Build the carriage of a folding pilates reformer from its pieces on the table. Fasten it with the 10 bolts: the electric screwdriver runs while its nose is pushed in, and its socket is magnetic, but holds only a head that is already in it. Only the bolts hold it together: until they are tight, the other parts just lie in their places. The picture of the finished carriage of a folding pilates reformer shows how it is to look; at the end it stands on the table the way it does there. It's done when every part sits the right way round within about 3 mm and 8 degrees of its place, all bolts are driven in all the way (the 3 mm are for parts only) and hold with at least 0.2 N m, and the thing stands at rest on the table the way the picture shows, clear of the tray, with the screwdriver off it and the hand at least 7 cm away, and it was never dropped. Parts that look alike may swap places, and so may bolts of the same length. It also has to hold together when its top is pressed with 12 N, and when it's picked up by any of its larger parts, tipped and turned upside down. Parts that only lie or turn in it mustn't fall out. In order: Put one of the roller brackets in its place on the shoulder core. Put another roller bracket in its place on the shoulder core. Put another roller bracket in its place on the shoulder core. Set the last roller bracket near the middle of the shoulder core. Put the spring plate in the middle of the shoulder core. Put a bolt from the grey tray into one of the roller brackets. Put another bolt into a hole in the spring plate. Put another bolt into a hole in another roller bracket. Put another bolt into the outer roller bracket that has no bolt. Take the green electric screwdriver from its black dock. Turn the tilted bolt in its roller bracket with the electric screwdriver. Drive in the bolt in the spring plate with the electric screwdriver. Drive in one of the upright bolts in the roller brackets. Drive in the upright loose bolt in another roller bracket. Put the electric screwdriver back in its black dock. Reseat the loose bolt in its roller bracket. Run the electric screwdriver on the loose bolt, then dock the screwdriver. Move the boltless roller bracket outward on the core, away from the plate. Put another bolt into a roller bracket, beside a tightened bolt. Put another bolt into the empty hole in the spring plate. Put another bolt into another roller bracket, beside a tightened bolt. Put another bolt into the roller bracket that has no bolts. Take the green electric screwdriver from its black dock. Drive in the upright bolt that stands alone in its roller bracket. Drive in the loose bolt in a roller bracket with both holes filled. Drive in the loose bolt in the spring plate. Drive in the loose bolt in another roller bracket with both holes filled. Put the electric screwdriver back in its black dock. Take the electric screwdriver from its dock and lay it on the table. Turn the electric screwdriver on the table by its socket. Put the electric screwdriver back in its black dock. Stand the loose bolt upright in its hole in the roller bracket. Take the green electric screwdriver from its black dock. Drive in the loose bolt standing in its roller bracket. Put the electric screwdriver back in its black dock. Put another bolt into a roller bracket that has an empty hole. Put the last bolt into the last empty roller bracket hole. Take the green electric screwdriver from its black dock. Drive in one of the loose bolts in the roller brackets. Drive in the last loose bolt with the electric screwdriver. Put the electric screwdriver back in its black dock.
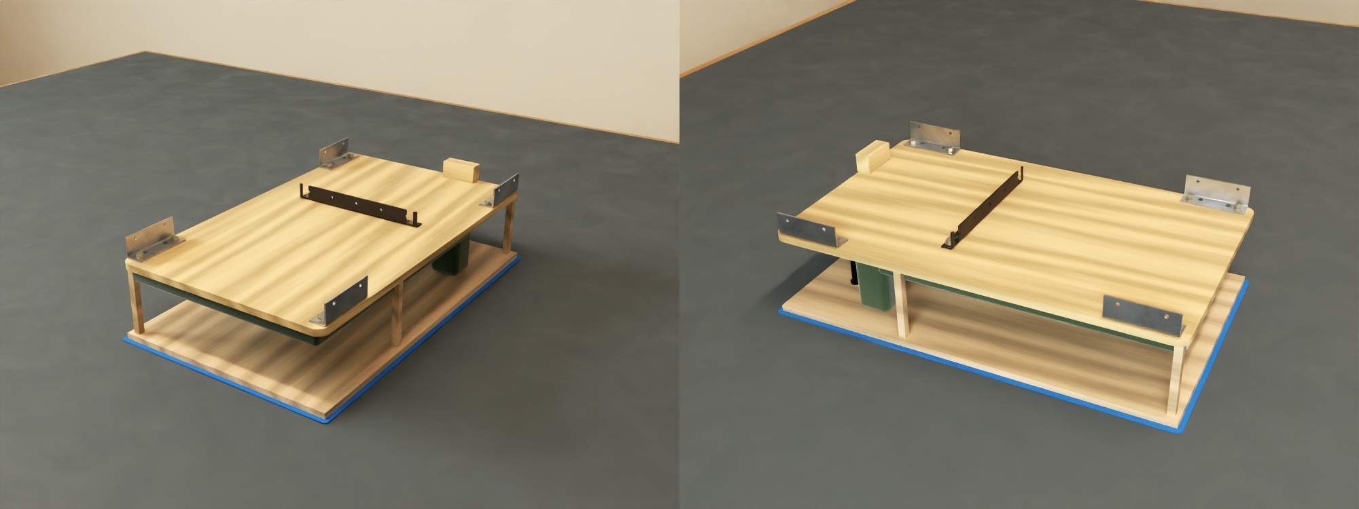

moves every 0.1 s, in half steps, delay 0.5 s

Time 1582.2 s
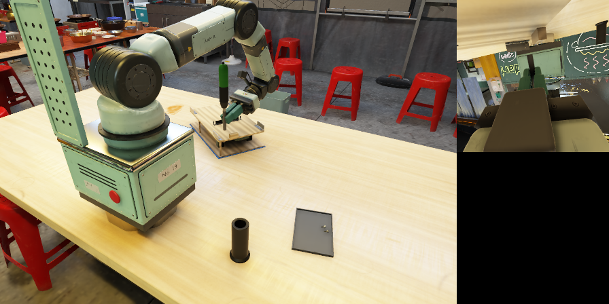C531 R498608481432537436569501427011e506527472

R569498488516524494500
R569502490517522496500
R567506489517522496500
R560504487520522496500
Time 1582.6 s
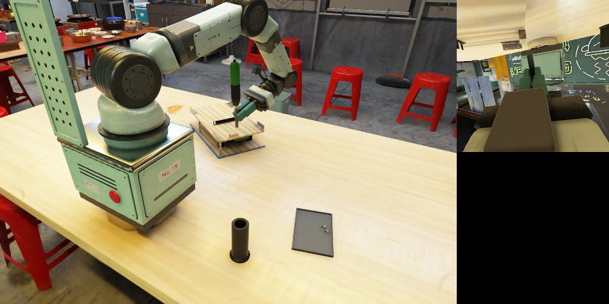C531 R510606480425544451557505418011e513525465

R555506490523520496500
R552508489523518496500
R550512488523518496500
R546514486523516496500
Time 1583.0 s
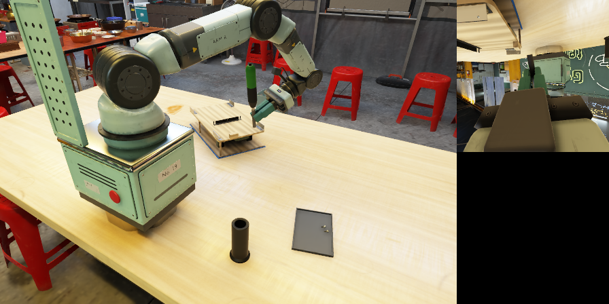C531 R524607478420552470542514411011e520527455

R548516488523516496500
R547516490523516496500
R546516492523518493500
R546516489523518493500
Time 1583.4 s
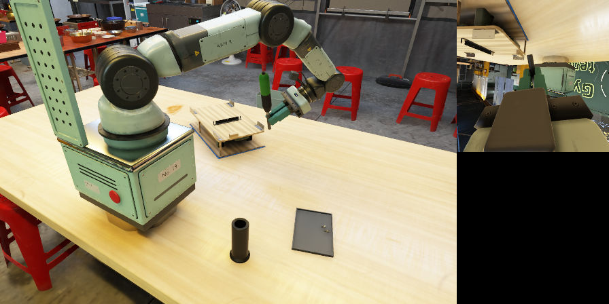C531 R535609475419558491531529409011e526528446

R542514490523514493500
R537516491525510492500
R527516495526508490500
R519516494525506489500
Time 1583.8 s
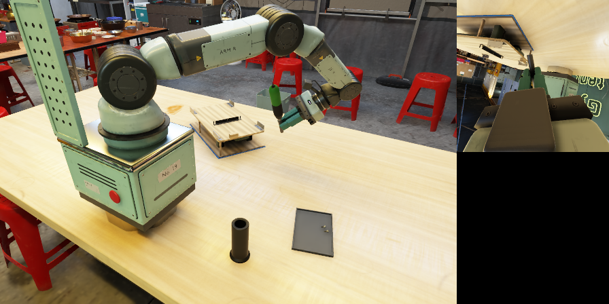C531 R545612473422561511522543412011e530532437

R512516495525504489500
R510518494525502486500
R509520495525500486500
R509518495524500487500
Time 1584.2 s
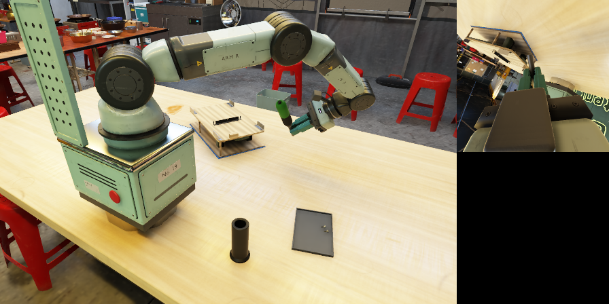C531 R553616471427562529518558420011e533534428

R507518496522500486500
R509518498522500483500
R510518496522500483500
R510520496522502483500
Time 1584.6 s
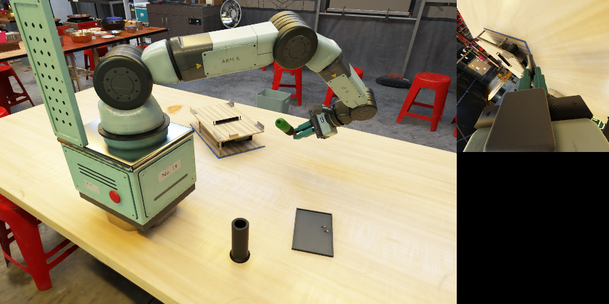C531 R555620471434563542523570433011e534533421

R507522496522502486500
R506524495521500484500
R503526497519500486500
R500528500518500487500
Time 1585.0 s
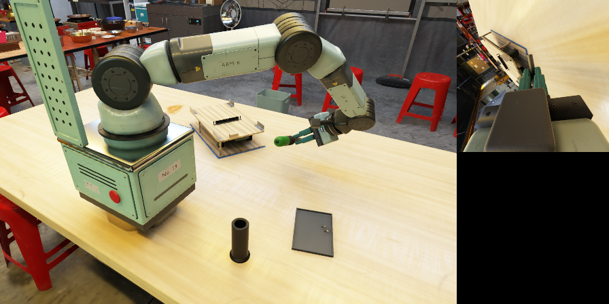C531 R557624470442562553532577446011e535534414

R499526498516500491500
R499522498515500492500
R502512499510500494500
R499508498505500496500
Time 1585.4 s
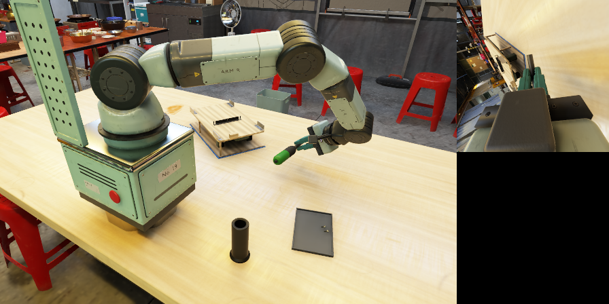C531 R559630469449558563542581459011e536538407

R500504497
hold
hold
hold
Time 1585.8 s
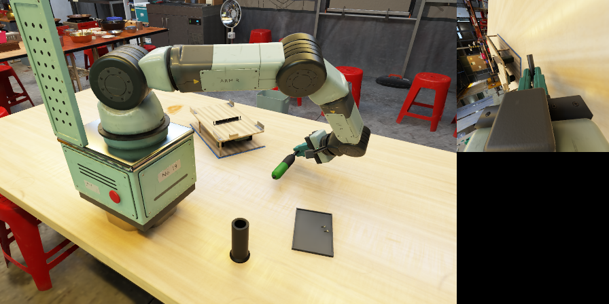C531 R559634469453554570548582468011e536543402

hold
hold
hold
hold
